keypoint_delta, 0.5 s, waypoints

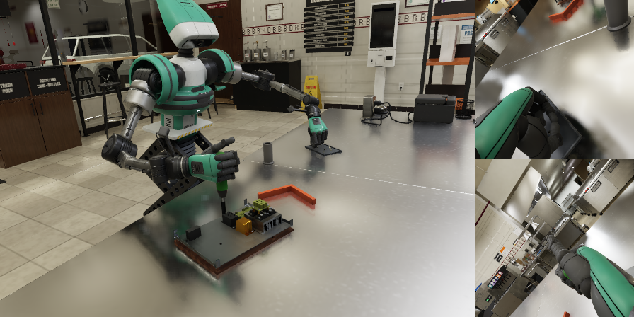R -14 283 873, 88 -5 48, 48 -8 -88, 0, tips 66 95 80, 22 46 77, 5 44 77, -11 42 75, -29 45 75. L 319 478 1480, -1 100 0, -10 0 100, 0, tips 18 -39 106, 20 -51 108, 7 -44 66, -10 -42 59, -22 -41 53. Base. Camera 484, -2 32 95, 100 6 0

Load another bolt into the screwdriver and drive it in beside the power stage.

R502484504499501501499501501t498501500i500500497m500501495r500501497l500500499 L496478494501501500501501500t501497499i500503497m500500500r500500500l500500500 B500499500
